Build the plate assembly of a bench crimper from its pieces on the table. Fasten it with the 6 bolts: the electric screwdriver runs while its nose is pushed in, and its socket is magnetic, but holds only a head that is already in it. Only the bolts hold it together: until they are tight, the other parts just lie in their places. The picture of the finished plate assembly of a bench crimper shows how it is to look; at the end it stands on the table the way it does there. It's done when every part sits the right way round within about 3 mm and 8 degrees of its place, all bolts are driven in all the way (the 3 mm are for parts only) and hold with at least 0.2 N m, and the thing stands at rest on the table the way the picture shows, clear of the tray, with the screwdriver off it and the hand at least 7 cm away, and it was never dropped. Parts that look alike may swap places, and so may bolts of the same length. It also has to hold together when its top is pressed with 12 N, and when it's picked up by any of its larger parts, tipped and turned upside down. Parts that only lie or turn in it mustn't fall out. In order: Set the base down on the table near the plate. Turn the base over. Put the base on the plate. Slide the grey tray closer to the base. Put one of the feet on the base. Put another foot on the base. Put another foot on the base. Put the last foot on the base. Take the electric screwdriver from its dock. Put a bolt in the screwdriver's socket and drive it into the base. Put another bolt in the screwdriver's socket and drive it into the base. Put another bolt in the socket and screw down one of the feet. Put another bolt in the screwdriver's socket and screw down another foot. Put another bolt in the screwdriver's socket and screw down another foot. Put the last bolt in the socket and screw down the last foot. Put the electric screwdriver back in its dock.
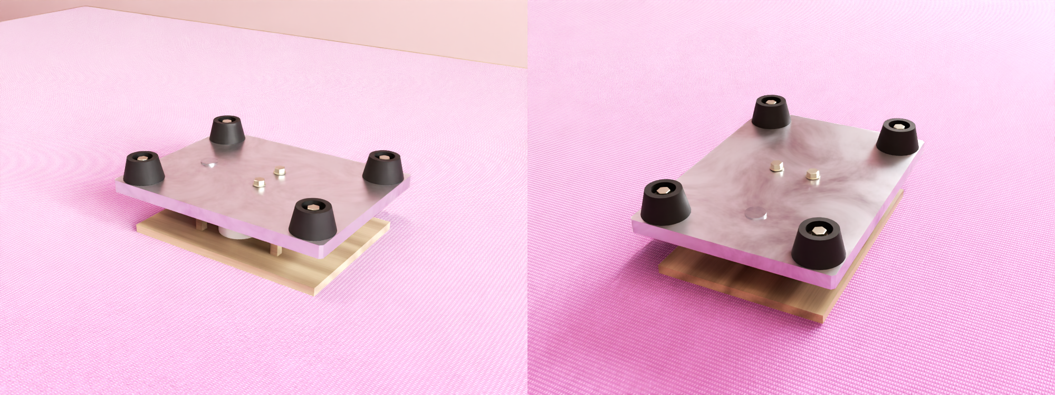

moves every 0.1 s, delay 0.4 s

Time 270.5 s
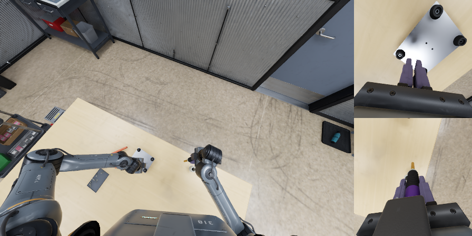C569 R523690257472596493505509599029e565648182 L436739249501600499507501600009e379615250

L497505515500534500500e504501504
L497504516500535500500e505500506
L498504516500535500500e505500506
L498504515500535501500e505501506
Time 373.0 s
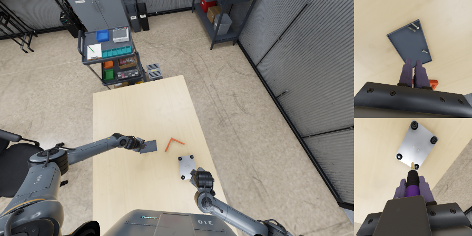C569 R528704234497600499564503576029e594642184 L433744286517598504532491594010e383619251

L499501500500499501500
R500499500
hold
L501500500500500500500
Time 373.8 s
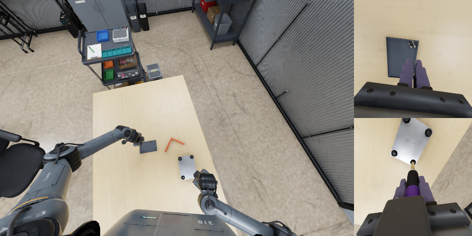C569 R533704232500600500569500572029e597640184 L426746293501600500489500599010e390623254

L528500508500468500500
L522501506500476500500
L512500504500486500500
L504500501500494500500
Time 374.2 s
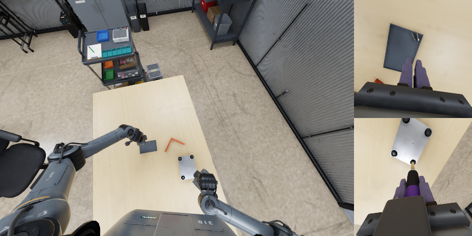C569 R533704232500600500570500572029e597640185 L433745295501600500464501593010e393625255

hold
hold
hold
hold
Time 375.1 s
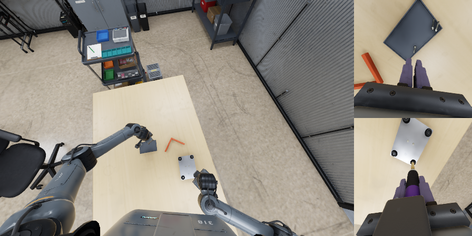C569 R533704232500600500570500572029e597640185 L443745297501600500431501572010e400630254

hold
hold
hold
hold
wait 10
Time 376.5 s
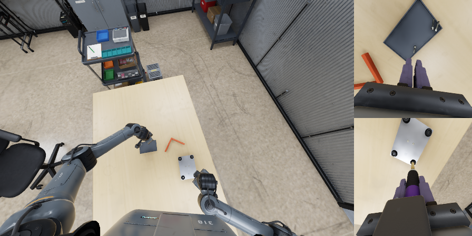C569 R533704232500600499570500572029e597640184 L443745297501600500431501572010e400630254

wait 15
L500501500500500500504
L496510498
L492522494
L492530493
L495531496
L498524499
L499516499
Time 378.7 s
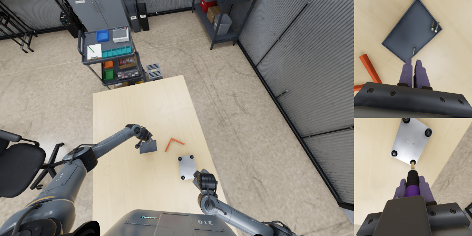C569 R533704232500600500570500572029e597640184 L442748296501600500431501572010e401630254

L499509500
L500505500
L501503500
L500503500
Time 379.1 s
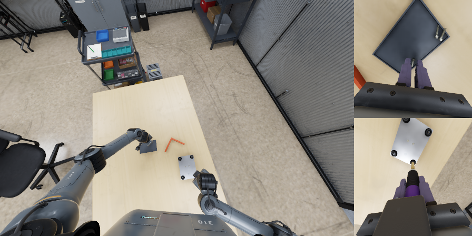C569 R533704232500600499570500572029e597640184 L440760295501600500431501572014e408634253

hold
L500501500
hold
L500501500500499500486
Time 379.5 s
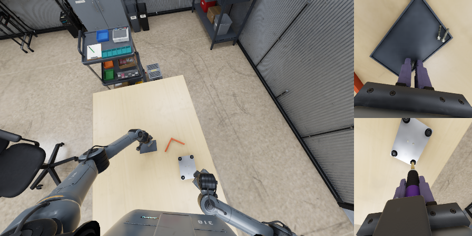C569 R533704232500600499570500572029e597640184 L440763295501600500431501572014e411635254

hold
hold
hold
hold
hold
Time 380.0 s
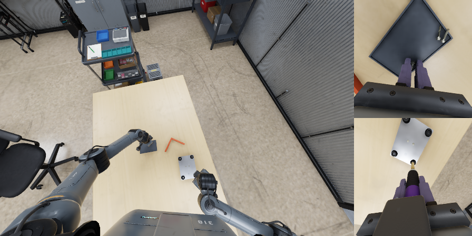C569 R533704232500600499570500572029e597640184 L440763295501600500430501572013e412636254

hold
hold
hold
hold
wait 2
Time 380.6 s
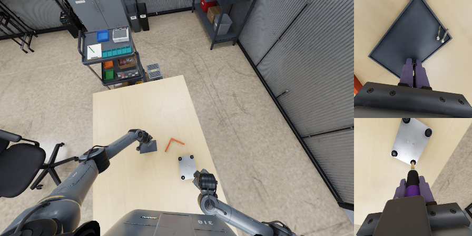C569 R533704232500600500570500572029e597640184 L440763295501600500430501572008e412636254

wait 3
L501500499
L501493497
L501488495
L501491489
L502498484
L502505488
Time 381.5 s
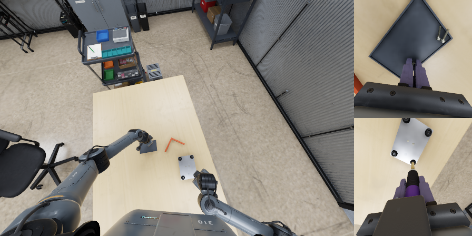C569 R533704232500600499570500572029e597640184 L440762295501600500430501572008e412636253

L500508495
L501506500
L500504500500500500515
L499502500500500500508
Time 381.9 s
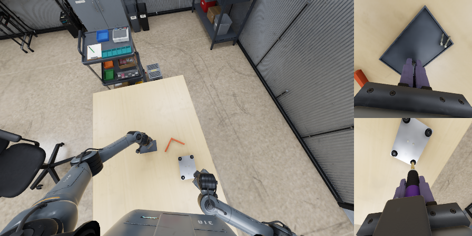C569 R533704232500600499570500572029e597640184 L440760289501600500430501572008e405635250

hold
hold
hold
hold
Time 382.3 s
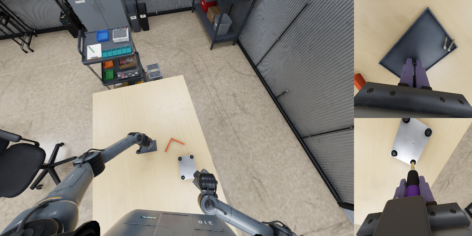C569 R533704232500600499570500572029e597640184 L440762289501600500430501572008e407636250

hold
hold
hold
hold
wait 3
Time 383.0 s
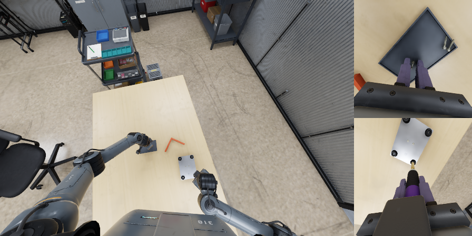C569 R533704232500600499570500572029e597640184 L440762289501600500430501572016e407636250

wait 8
L500491500e491495503
L501480501500500500493
L500471503
L501466502
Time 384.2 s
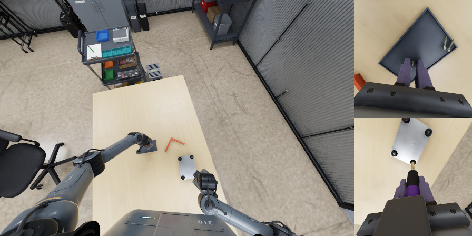C569 R533704232500600499570500572029e597640184 L440762289501600500430501572016e407636250

L504472504
L508483507
L508493506
hold
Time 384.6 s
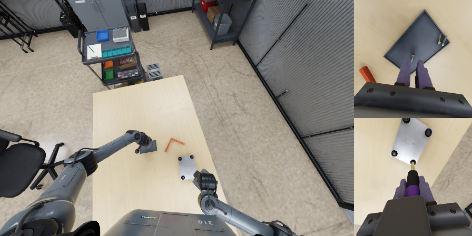C569 R533704232500600499570500572029e597640184 L441752289501600500430501572016e401632250

L500500500
hold
hold
hold
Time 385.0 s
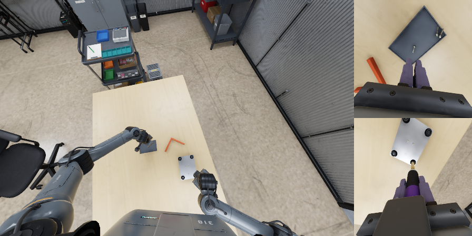C569 R533704232500600500570500572029e597640185 L443746292501600500430501572009e397630251

hold
hold
hold
hold
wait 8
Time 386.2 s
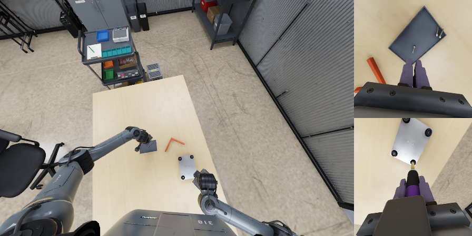C569 R533704232500600499570500572029e597640185 L443746292501600500430501572009e398630251

hold
hold
hold
hold
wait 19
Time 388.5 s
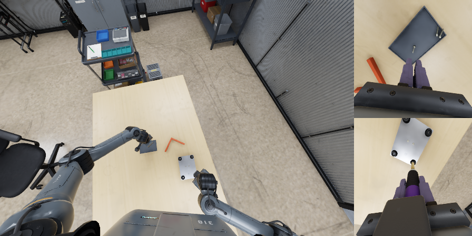C569 R533704232500600499570500572029e597640185 L443746292501600500430501572009e398630251

hold
hold
hold
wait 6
L500500500500500500503
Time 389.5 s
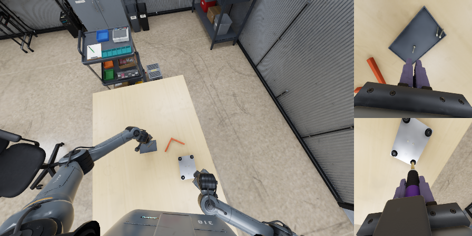C569 R533704232500600499570500572029e597640185 L443746292501600500430501572009e398630251

R502503498 L499509499500502500500
R506509495 L499522498500505500500
R507511493e477496459 L499530497500505500500
R505508495 L499532498
R502505499 L500525501
R501505501 L500516502
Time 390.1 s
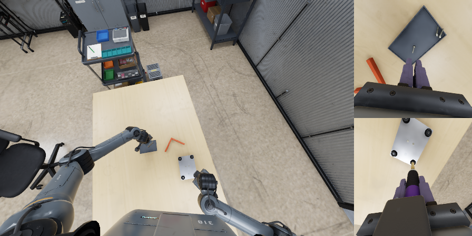C569 R533705232500600500570500572029e596640183 L443747292501600500431501573009e398631251

R500505499 L499509501
R499505499 L500506499
R500503500 L501504500
L500503501
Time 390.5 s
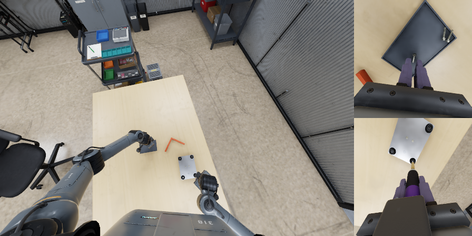C569 R535709230500600500570500572029e588639170 L443760291501600499435501576012e408635252

L500502500
hold
hold
hold
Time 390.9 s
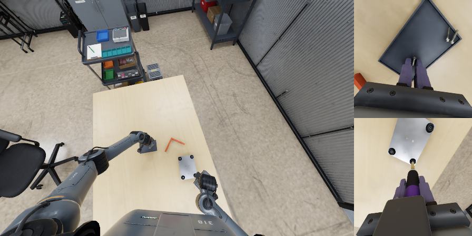C569 R535711230500600499570500572029e583639165 L443763291501600500435501576012e411636252

hold
R500501500 L500501500500500500488
R500503499
R500504499
R501504499
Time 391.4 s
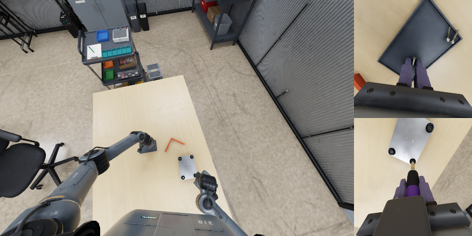C569 R535711230500600499570500572029e583639165 L443764291501600500435501576012e412636252

R501503500
R501502500
R501502500
hold
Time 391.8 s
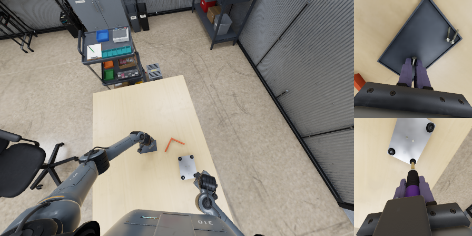C569 R535712230500600499570500572029e580638163 L443764291501600500435501576011e412636252

hold
hold
hold
hold
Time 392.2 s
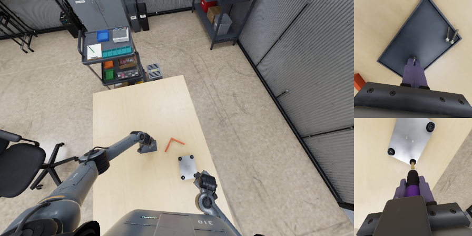C569 R535713230500600499570501572029e577638160 L443764291501600500435501576003e412636252

hold
hold
hold
hold
hold
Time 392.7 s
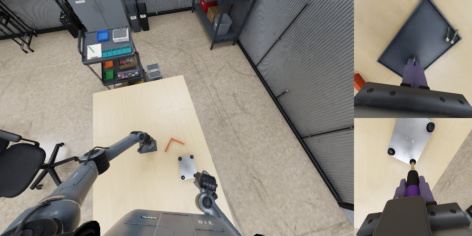C569 R535713230500600499570501572029e577638160 L443764291501600500435501576003e412636252

hold
hold
hold
hold
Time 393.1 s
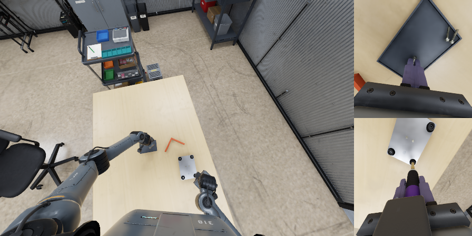C569 R535713230500600499570501572029e577638160 L443764291501600500435501576003e412636252

hold
R502500499
hold
R502500498
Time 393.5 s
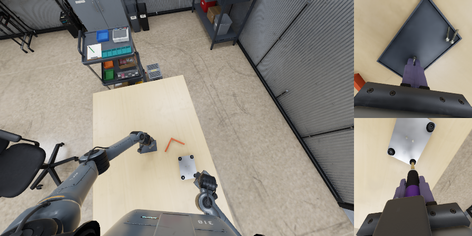C569 R535713230500600499570501572029e577638160 L443764291501600500435501576003e412636252

hold
hold
R501500500
R499500501
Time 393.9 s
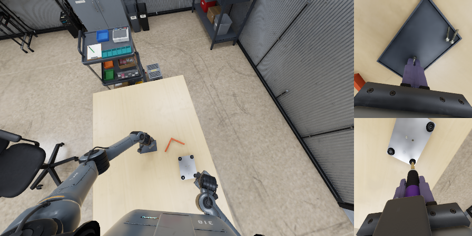C569 R536713230499600499570501572029e576637159 L443764291501600500435501576003e412636252

hold
R500500501
hold
hold
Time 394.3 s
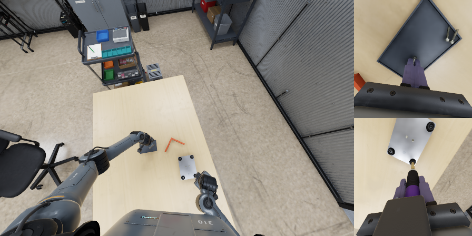C569 R535713229499600500570501572029e576637159 L443764291501600500435501576003e412636252

hold
hold
hold
hold
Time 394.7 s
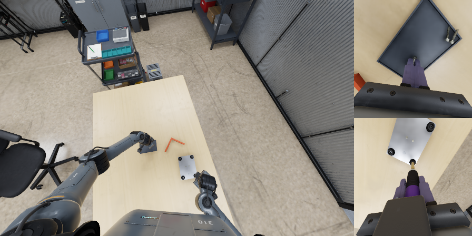C569 R535713230500600499570501572029e577638161 L443764291501600500435501576003e412636252

hold
hold
hold
hold
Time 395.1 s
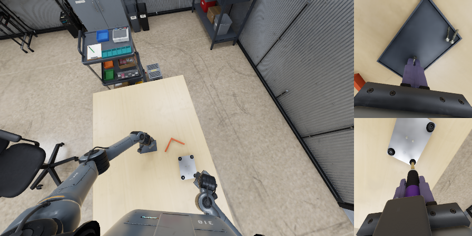C569 R535713230500600499570501572029e577638161 L443764291501600500435501576003e412636252

hold
R501500499
R502500498
R503501498
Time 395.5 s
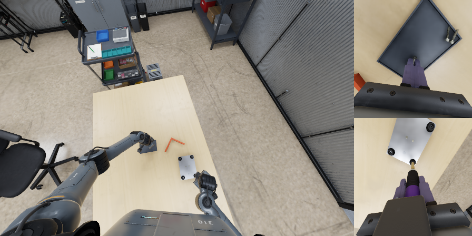C569 R535713230500600499570501572029e577638161 L443764291501600500435501576003e412636252

R503500498
hold
R502500498
R502500499
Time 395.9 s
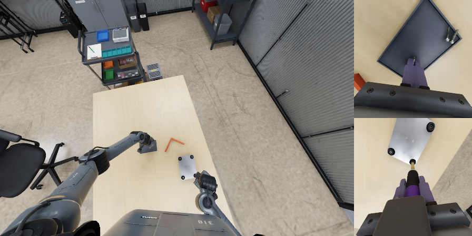C569 R535713230500600500570501572029e577637160 L443764291501600500435501576003e412636252

R500500501
R499500502
hold
hold
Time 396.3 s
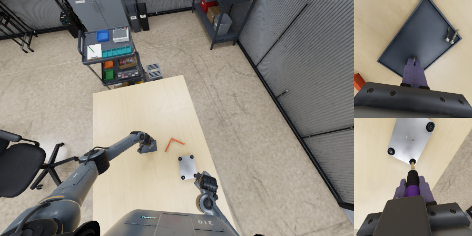C569 R536713229499600500570500572029e575636158 L443764291501600500435501576003e412636252

R501500500
hold
hold
hold
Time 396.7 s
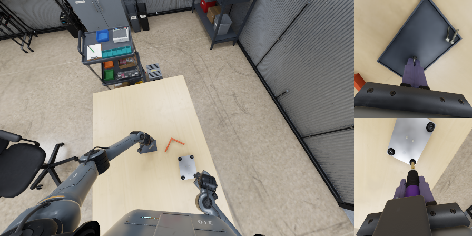C569 R535713230500600499569501572029e577638160 L443764291501600500435501576003e412636252

hold
hold
hold
hold
hold
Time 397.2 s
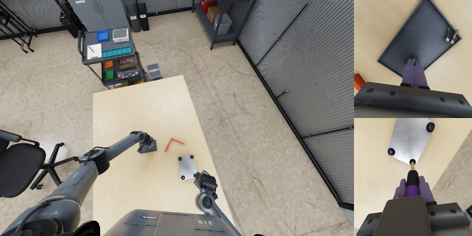C569 R535713230500600499570501572029e577638160 L443764291501600500435501576003e412636252

hold
hold
hold
hold
hold
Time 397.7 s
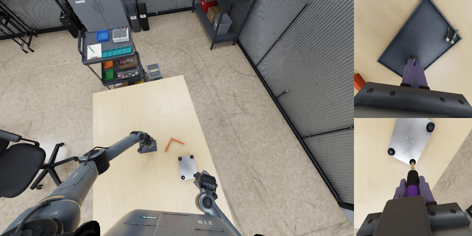C569 R535713230500600499570501572029e577638160 L443764291501600500435501576003e412636252

hold
hold
hold
hold
R501501500 L501493499
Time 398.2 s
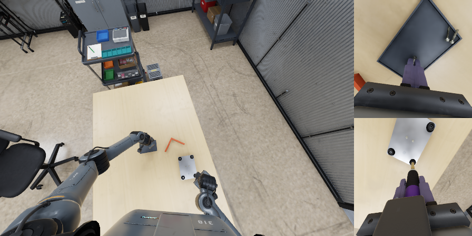C569 R535713230500600499570501572029e577638160 L443764291501600500435501576003e412636252

R501503500 L501480499
R500505499500500499500 L505469497500507498500
R501507499 L513465491500519495500e470484503
R502506499 L523472485501531493500
L529485481502540491500
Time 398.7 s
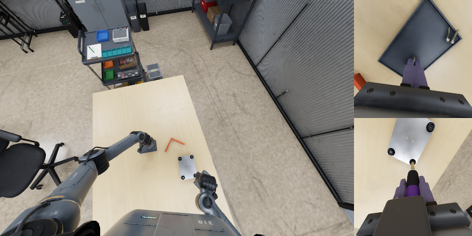C569 R535713230499600499570501572029e576637160 L443762291501600500435501576003e410636252

L533494478504544490500
R501505499 L534497478506544490500
R501505499 L534498479508544490500
L534497480510544489500
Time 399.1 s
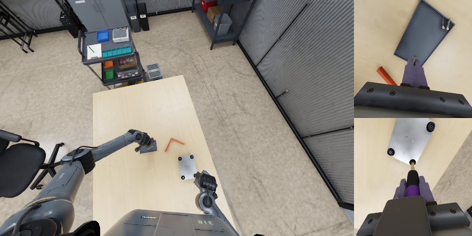C569 R535714230500600499570501572029e575637159 L448749288507600500457503590003e398630252

R501505499 L532497479511543490500e503496509
L530497479513543490500
R501505499 L531497479515543489500
L530497478516542490500
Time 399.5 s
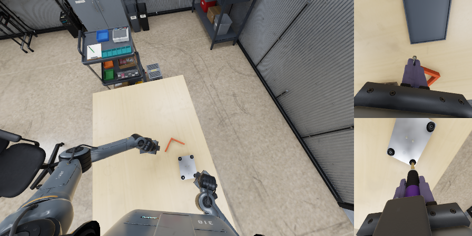C569 R535715230499600499570501572029e574637158 L464747279522598499524496597003e398628254

L531497478518541490500
R501505499 L532496478519540489500
L532496478521539489500e516501509
R501505499 L533497479523538489500
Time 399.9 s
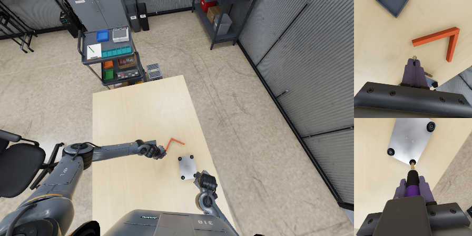C569 R535715230500600499570501572029e574637159 L478746269536593499575471559003e399627258

L533497479524537490500
R501506498 L532496478525537490500e517509498
L532497478527536490500e513513490
R501506499 L531498477528535489500e514515487
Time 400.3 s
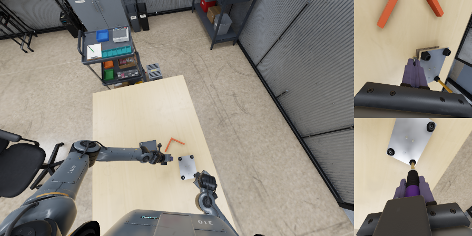C569 R535715230500600499570501572029e574637158 L493744260550586499586450494003e405627261

L531497478530533489500e515514486
L531497479531532489500e515514485
L527497482528527491500e513514485
L522497486523521493500
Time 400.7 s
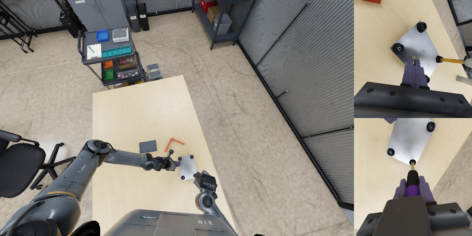C569 R535715230500600500570501572029e573637158 L507742250563578499557454432003e413631261

L513498491515514495500
L505499498
R501505499 L500500499501501500500
hold
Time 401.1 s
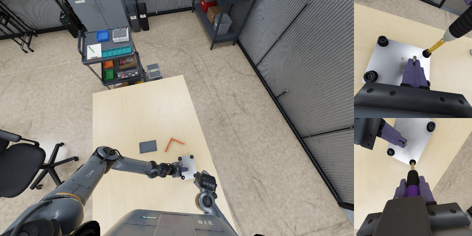C569 R535715230499600499569501572029e573637158 L521741241574567500512487402003e420637254

R501505499
hold
R501505499 L504504500
L510513500
